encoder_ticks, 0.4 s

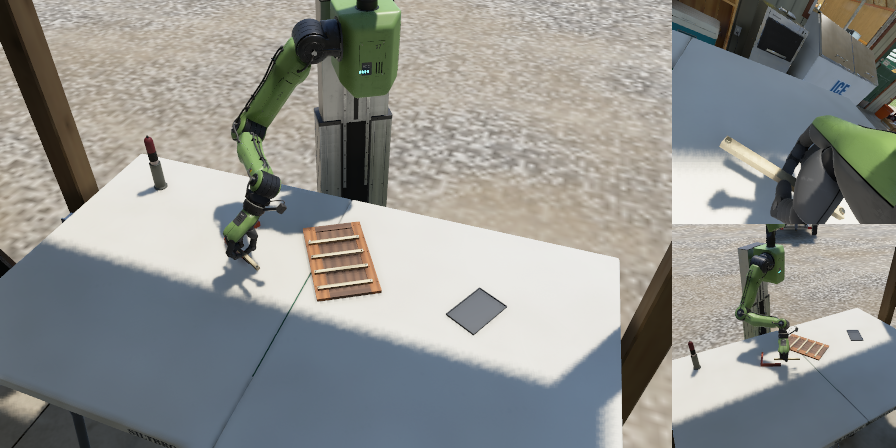R joints -7 37 104 -79 76, 423 -441 79, 8 -1 -100, 43 -90 4, 0, tips 18 35 106, 18 57 108, 6 44 64, -10 42 57. Torso joints 763. Base. Camera 1623 -401 1197, -75 14 -65, 20 98 -1
1965,2471,3227,1152,2916,0,18,35,106,18,57,108,6,44,64,-10,42,57,763,0,0,2048

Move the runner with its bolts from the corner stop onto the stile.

1970,2468,3224,1150,2912,0,17,39,104,19,53,106,6,44,64,-10,42,57,763,-11,0,2056
